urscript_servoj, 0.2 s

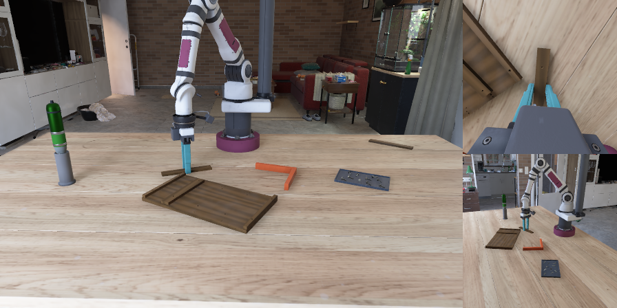R joints 31 36 127 -5 20 33, 269 -159 14, 0 0 -100, -93 -37 0, 23. Camera 1231 17 410, -94 -3 -34, -3 100 0
servoj([0.5328, 0.6263, 2.2138, -0.0897, 0.3498, 0.5711])
rq_move(183)

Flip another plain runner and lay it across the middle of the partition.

servoj([0.5330, 0.5896, 2.2175, -0.0983, 0.3882, 0.5597])
rq_move(251)
